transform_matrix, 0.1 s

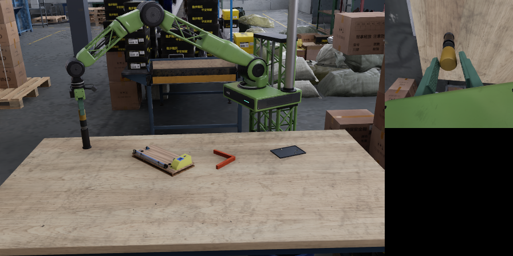R 1054 -75 196, -1 -1 -100, 9 100 -1, 44. Base. Camera 1345 1906 845, -39 -84 -37, -90 43 -3
matrix: -0.996 0.089 -0.009 1.054 0.089 0.996 -0.006 -0.075 0.009 -0.007 -1.000 0.196; gripper: 0.044
base: 0.000 0.000 0.000

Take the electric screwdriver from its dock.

matrix: -0.996 0.091 -0.007 1.054 0.091 0.996 -0.007 -0.075 0.007 -0.008 -1.000 0.170
